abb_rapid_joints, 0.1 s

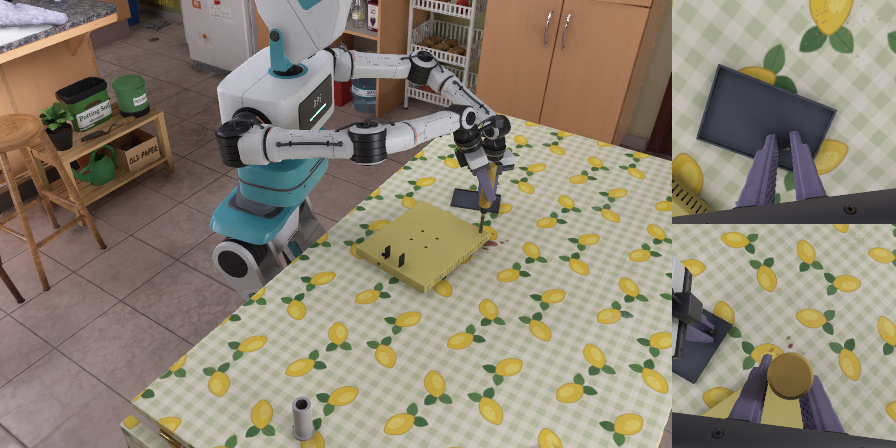R joints 96 -8 -102 57 -93 64 -139, 593 128 169, 36 19 -92, 45 -89 -1, 31. L joints 82 38 -103 64 93 -71 153, 567 306 15, 0 0 -100, 81 58 0, 17. Torso joints 344. Base. Camera 769 -1335 1153, -32 73 -61, 92 39 -2
T_ROB_R: MoveAbsJ [96.3,-8.1,-102.0,57.1,-93.0,64.0,-138.9], vmax, fine, tool0;
T_ROB_R: g_MoveTo 31.1;
T_ROB_L: MoveAbsJ [82.3,37.5,-103.4,64.0,92.5,-71.0,152.5], vmax, fine, tool0;
T_ROB_L: g_MoveTo 16.6;
Set_torso [344.4];
Set_base [0.0,0.0,0.0];

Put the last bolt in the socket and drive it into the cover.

T_ROB_R: MoveAbsJ [95.8,-8.4,-102.3,56.5,-93.2,63.8,-139.0], vmax, fine, tool0;
T_ROB_R: g_MoveTo 0.1;
T_ROB_L: MoveAbsJ [82.1,37.3,-103.4,63.5,92.4,-70.7,152.5], vmax, fine, tool0;
T_ROB_L: g_MoveTo 16.3;
Set_base [0.1,0.0,0.0];
